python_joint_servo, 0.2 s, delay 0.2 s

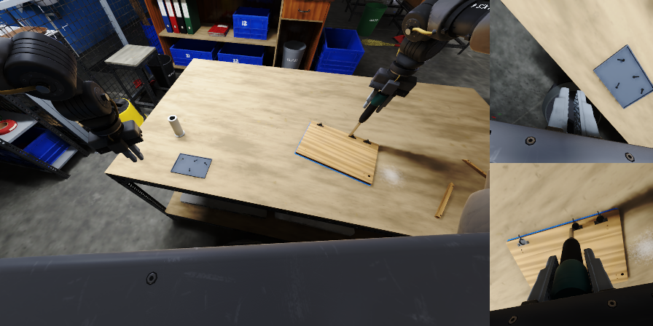R joints 113 36 -138 53 -73 35 -40, 615 -515 179, 0 1 -100, -59 -80 0, 36. L joints 117 48 -119 124 -74 10 5, 440 331 152, 0 0 -100, 38 -93 0, 9. Torso joints 661. Base. Camera 120 -4 583, 54 -3 -84, -5 -100 0
right.servo_j([1.967, 0.627, -2.407, 0.918, -1.282, 0.616, -0.690])
right.gripper.move(0.036)
left.servo_j([2.037, 0.845, -2.072, 2.156, -1.284, 0.176, 0.079])
left.gripper.move(0.009)
torso.move(0.661)
base.move(0.000, 0.000, 0.000)

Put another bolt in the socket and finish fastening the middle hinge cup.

right.servo_j([1.953, 0.628, -2.404, 0.916, -1.272, 0.610, -0.687])
right.gripper.move(0.000)
left.servo_j([2.036, 0.842, -2.072, 2.154, -1.284, 0.177, 0.079])
left.gripper.move(0.010)
